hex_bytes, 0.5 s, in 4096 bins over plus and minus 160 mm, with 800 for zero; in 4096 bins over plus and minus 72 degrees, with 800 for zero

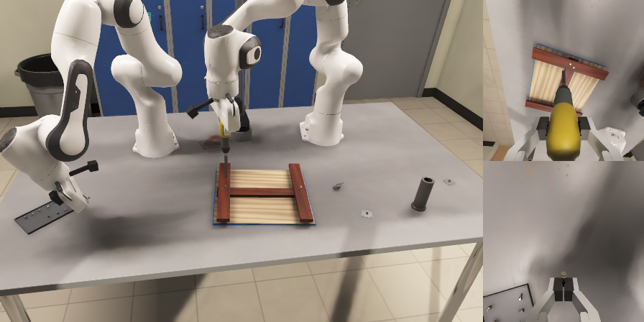R -465 735 889, 42 88 23, 56 -6 -83, 2. L -39 529 987, 3 100 1, -33 0 95, 34. Camera 1576, 1 55 84, 100 -2 0

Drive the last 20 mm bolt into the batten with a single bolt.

BC0B878EB7D0A5F846FFF78663D50D800800800FFF
